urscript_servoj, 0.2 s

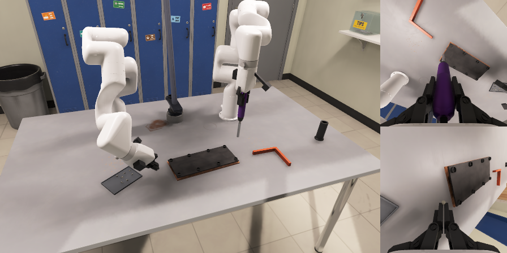R joints 14 16 -18 131 51 62 -33, 458 -222 72, -17 64 -75, 17 77 62, 2. L joints 33 -18 -10 121 -3 77 59, 421 189 312, 0 0 -100, 57 -82 0, 30. Camera 1318 -363 816, -80 28 -54, 32 95 2
servoj([0.2494, 0.2755, -0.3063, 2.2793, 0.8875, 1.0865, -0.5787]) # right
rq_move(250) # right
servoj([0.5791, -0.3123, -0.1753, 2.1093, -0.0556, 1.3467, 1.0358]) # left
rq_move(169) # left

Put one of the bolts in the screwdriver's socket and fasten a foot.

servoj([0.2639, 0.2859, -0.3002, 2.2710, 0.9214, 1.1039, -0.4137]) # right
rq_move(255) # right
servoj([0.6136, -0.2277, -0.1004, 2.0410, -0.0238, 1.3339, 1.1499]) # left
rq_move(255) # left
